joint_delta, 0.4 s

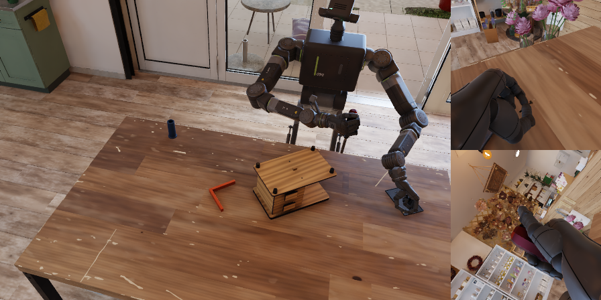R joints 75 18 -72 83 26 11 142, 538 150 1193, -29 92 28, 96 27 11, 0, tips 67 96 77, 21 33 81, 5 28 67, -11 26 62, -27 37 71. L joints 47 39 -47 75 9 -68 121, 655 390 826, 58 -14 -81, -23 -97 0, 0, tips 20 -41 105, 19 -53 106, 7 -45 63, -10 -43 56, -22 -42 51. Torso joints 285. Base. Camera 1743 -56 2065, -70 -20 -69, -27 96 -1

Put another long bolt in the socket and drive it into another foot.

R365304672362403400326500t498499503i500500494m500502494r500501495l500500497 L483505509490473693520500t500493497i501507496r500500500l500500500 T499 B500500500
